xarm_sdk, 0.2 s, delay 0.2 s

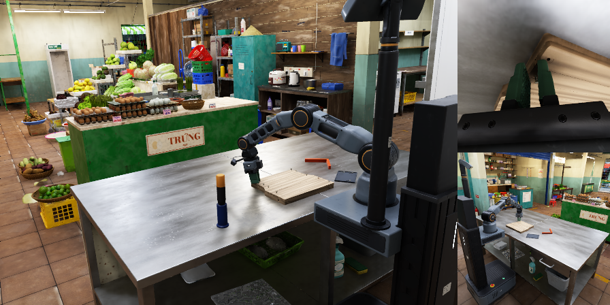R 606 146 803, -15 -11 -98, 59 -81 0, 14. Base. Camera -700 1111 1415, 81 -51 -28, -54 -84 -4
arm.set_servo_cartesian([605.9, 146.2, 803.2, 179.7, 10.6, 36.0])
arm.set_gripper_position(125)
base.move(0.0, 0.0, 0.0)

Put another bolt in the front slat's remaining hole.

arm.set_servo_cartesian([598.5, 131.3, 829.1, 179.7, 8.2, 35.9])
arm.set_gripper_position(227)
